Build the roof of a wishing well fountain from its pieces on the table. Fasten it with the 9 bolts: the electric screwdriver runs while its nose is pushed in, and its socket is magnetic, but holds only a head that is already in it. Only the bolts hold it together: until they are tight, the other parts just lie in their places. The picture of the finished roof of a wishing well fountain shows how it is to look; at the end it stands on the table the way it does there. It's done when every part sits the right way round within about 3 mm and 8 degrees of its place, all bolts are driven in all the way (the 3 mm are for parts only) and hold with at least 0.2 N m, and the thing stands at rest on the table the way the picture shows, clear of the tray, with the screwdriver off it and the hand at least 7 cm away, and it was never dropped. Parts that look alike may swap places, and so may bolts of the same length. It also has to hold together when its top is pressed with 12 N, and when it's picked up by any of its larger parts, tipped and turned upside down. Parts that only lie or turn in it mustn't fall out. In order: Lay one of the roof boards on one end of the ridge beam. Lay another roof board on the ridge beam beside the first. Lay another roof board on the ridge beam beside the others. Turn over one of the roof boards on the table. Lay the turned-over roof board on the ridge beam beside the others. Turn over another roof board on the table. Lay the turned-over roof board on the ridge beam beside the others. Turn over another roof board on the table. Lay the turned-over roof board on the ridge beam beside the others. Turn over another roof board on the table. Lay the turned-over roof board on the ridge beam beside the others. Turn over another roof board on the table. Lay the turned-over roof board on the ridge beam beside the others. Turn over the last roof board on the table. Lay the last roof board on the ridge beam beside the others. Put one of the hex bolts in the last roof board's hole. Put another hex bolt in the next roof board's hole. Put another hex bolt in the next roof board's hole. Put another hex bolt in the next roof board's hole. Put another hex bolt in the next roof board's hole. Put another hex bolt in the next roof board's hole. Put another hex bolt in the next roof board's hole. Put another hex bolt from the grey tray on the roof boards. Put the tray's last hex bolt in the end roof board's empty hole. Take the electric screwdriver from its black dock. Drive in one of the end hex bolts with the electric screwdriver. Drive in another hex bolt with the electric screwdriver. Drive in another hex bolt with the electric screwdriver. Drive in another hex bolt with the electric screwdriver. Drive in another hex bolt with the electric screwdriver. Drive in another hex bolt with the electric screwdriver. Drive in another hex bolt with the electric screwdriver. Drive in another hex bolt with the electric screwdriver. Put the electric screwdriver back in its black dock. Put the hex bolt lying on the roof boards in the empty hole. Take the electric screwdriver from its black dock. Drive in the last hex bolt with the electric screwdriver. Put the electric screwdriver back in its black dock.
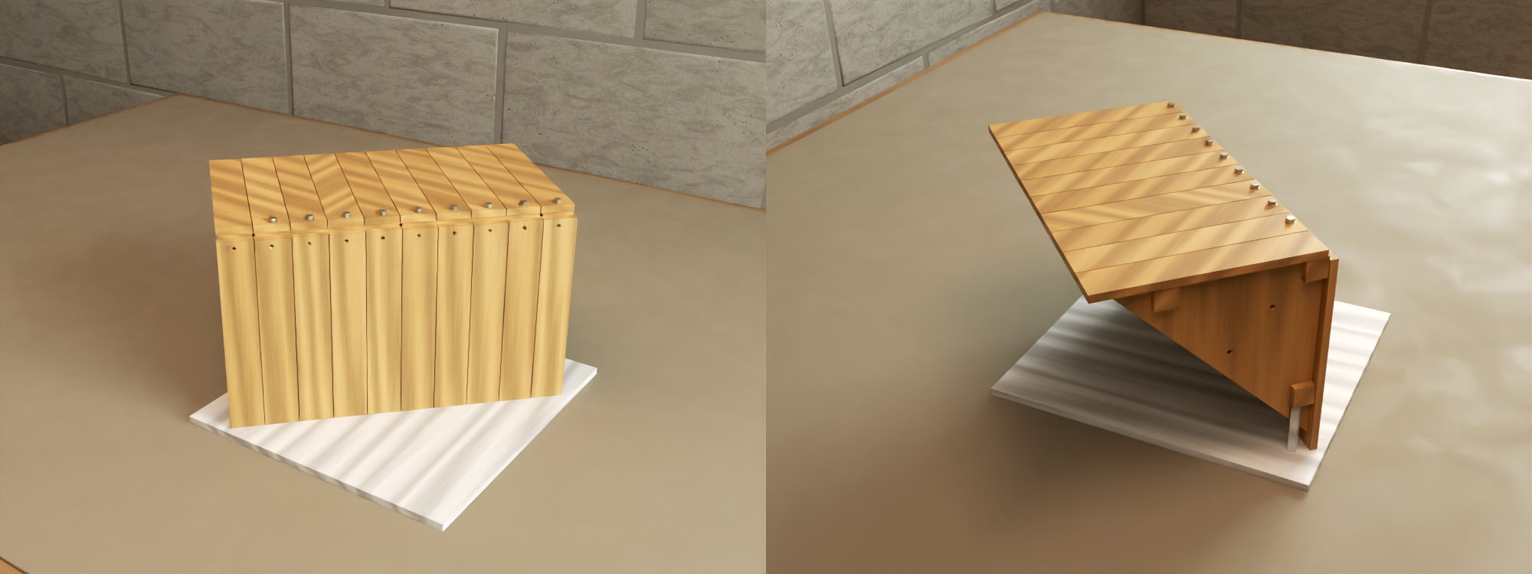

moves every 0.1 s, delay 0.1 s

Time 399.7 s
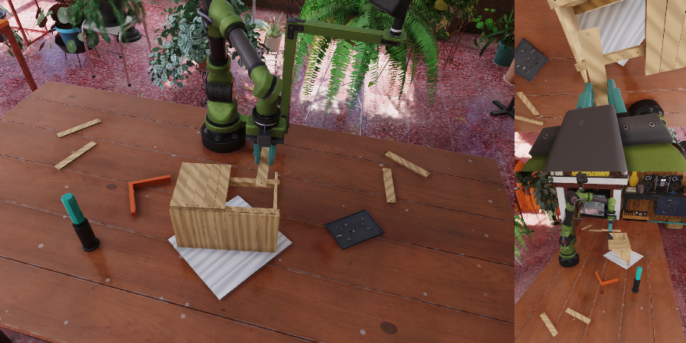C544 R506668431500600501400500510026e474592499

R461510480500496500500
R471511485
R482512491
R492509496499499500500
R498504499
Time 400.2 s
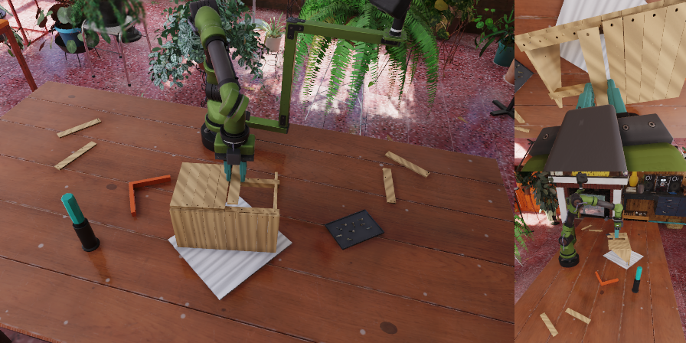C544 R491673422501600501400501505026e470594493

R500501500
R500500500
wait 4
R500501500
R500504499
R500507498500500501500
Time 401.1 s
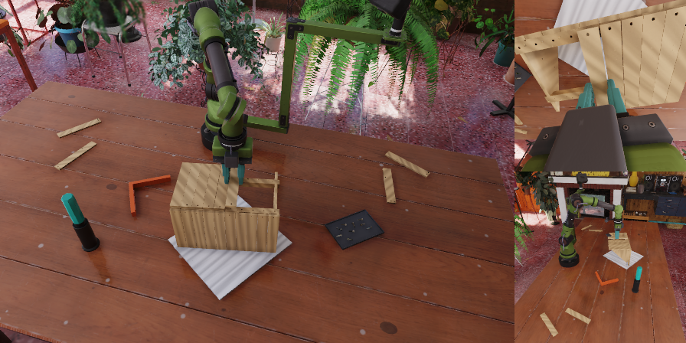C544 R491675421501600500400501505026e470594493

R499505499
R499502500
R499500500
hold
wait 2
R500500500500500500514
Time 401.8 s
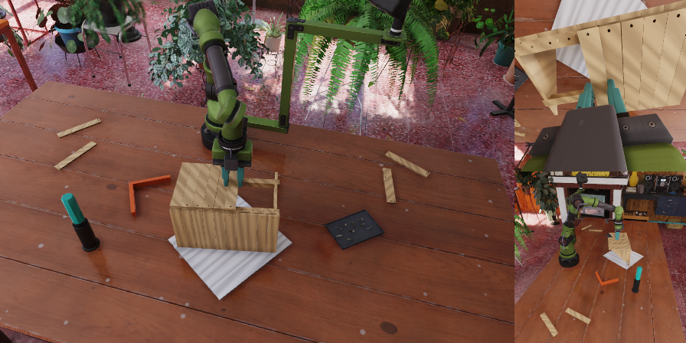C544 R490676421500600500400500505026e470594492

R500500500500500500505
hold
hold
R500499500500500500503
R500494500
R500487500500500500513
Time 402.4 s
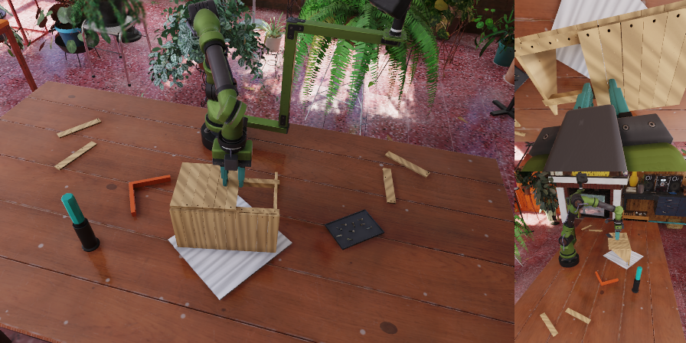C544 R490674421500600500400500505041e470594493

R500483499
R499483499
R499489500
hold
R500500500
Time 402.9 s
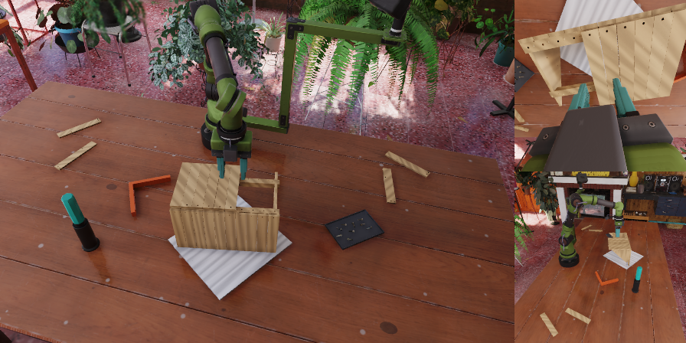C544 R490668421500600500400500505044e470593494

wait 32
R499499500500501500500
R494492502500504500500
R485485504500510500500
R470488508500519500500
R457495512500526500500
